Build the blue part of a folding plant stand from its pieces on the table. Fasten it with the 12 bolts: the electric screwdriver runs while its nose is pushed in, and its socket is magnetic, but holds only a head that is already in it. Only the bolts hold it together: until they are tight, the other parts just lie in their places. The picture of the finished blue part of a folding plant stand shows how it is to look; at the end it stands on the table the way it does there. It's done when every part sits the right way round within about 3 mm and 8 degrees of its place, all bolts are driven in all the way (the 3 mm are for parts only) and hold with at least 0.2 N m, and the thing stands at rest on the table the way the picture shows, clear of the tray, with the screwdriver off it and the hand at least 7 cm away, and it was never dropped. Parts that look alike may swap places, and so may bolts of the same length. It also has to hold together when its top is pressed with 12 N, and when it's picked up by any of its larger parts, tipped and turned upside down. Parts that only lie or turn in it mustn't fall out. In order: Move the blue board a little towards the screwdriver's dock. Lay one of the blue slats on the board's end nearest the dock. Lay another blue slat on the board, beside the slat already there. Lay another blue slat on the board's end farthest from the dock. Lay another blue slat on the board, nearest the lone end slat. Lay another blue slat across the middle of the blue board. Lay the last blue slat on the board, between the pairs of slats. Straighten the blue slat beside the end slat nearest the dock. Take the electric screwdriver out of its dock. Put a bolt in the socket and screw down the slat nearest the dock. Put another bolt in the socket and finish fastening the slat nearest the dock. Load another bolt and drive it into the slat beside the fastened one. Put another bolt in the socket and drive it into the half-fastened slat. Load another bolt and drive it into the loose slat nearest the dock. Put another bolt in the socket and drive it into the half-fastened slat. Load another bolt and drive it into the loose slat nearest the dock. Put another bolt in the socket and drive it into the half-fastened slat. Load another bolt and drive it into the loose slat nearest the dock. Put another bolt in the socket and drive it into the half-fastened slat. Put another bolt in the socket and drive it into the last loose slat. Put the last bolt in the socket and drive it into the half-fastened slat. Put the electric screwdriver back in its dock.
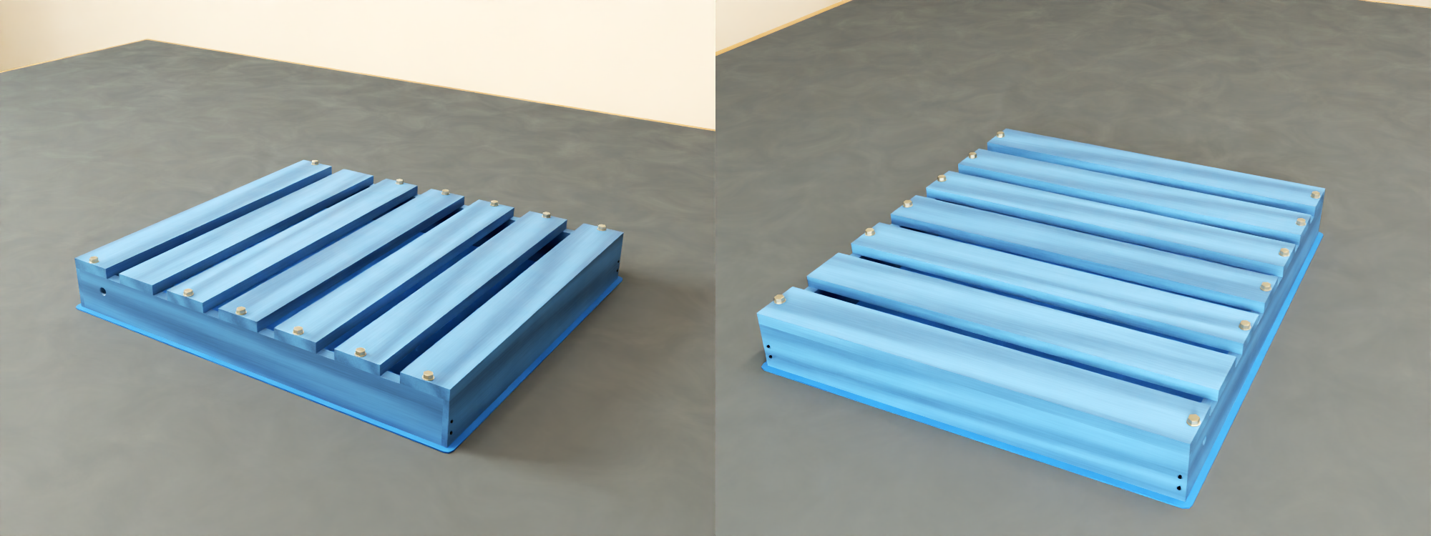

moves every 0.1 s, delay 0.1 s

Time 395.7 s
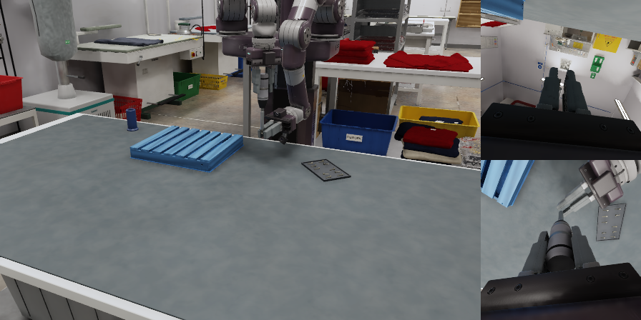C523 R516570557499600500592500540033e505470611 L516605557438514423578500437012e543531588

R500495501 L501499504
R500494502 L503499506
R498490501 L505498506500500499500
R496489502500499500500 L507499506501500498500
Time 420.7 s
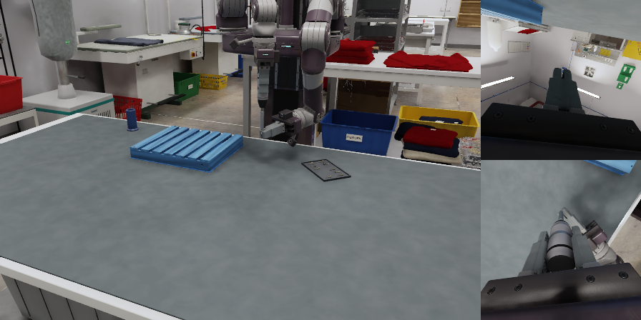C523 R516570557499600500495500600033e505470611 L516605557420515441560501420002e556531573

R499499502500519500500 L500497501
R500499502499521500500
R500499502500521500500
R499500501500521500500
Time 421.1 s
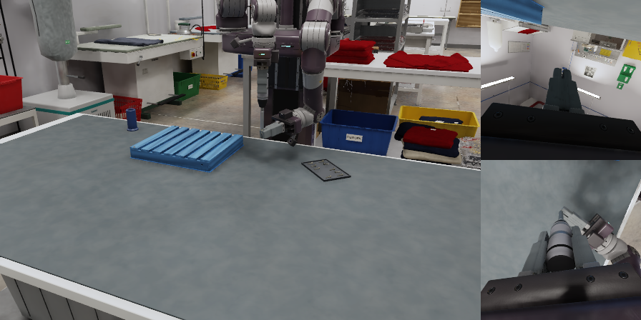C523 R516570557499600499522501598033e505470611 L516605557420515441560501420001e557531573

R499500502500521500500
R499500502500521500500
R500499502500521500500
R500499502500521500500
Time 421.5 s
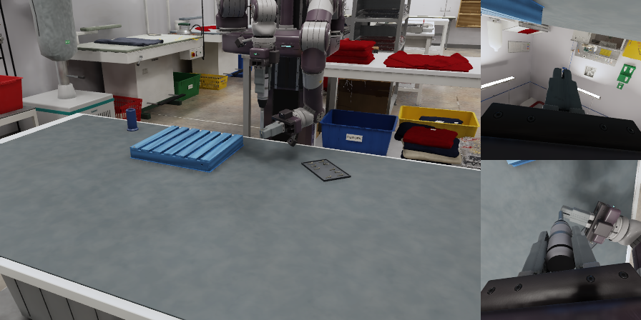C523 R516570557499600500553501585033e505470611 L516605557420515441560501420001e556531573

R500499502500521500500
R499499501500521500500
R499499501500521500500
R499498501500521500500
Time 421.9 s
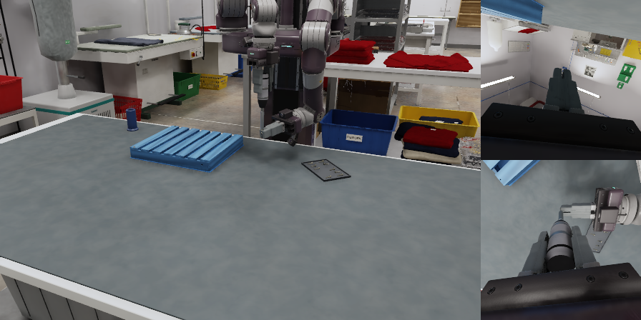C523 R516570557499600500578501563033e505471611 L516605557420514441560501420001e556531573

R500498502500521500500
R500498502500521500500
R499498502500517500500
R499498502500504500500
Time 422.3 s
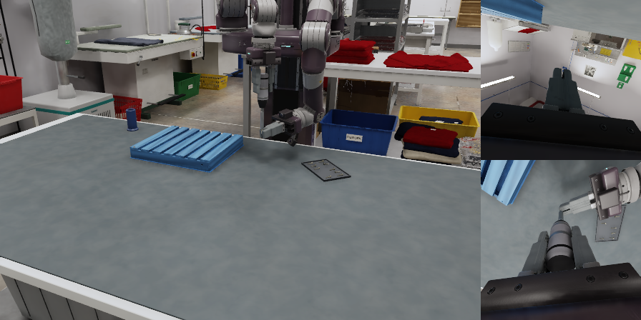C523 R516571557499600500592501538033e505470611 L516605557420514441560501420001e557531573

R499498501500493500500
hold
hold
R500498502
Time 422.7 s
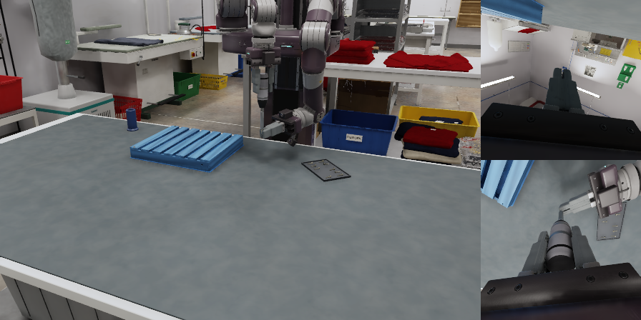C523 R516571557500600500592500539033e505471611 L516605557420514441560501420001e556531573

hold
hold
hold
hold
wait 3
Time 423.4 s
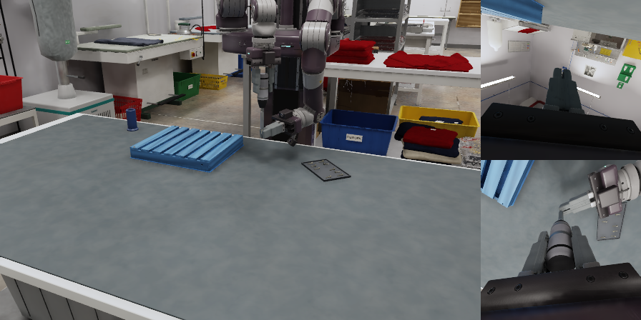C523 R516570557499600500592501539033e505470611 L516605557420514441560501420001e557531573

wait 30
R499500501
hold
L499499501499500500514
R500498502 L500499501499500500511
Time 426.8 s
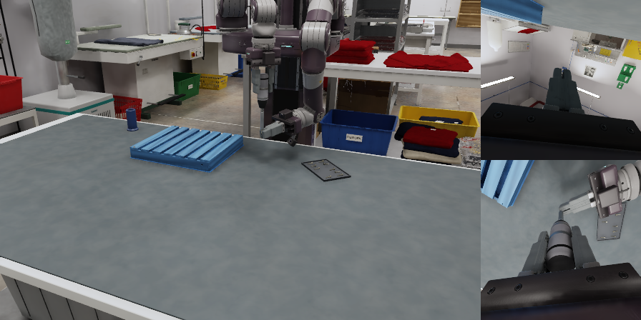C523 R516571557500600500592500539033e505471611 L516605557420514441560500420014e556531573

R500497502 L500499502
hold
hold
R500497501 L500499501
R500496501 L501499502
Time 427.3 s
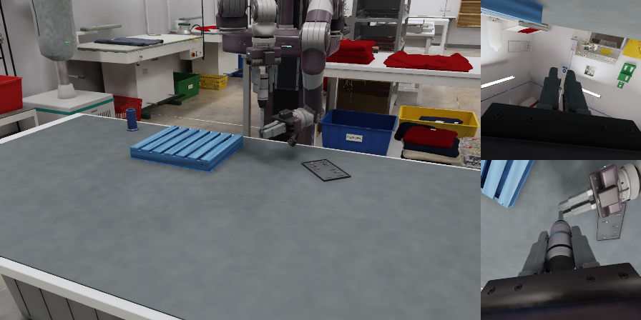C523 R516571557499600500592501539033e505470611 L516605557420514441560500420012e556531573

R500494501 L503499504
R499492502 L504498505
R497490503500499500500 L507498505502500500500
R494489503500497500500 L510499505503499499500
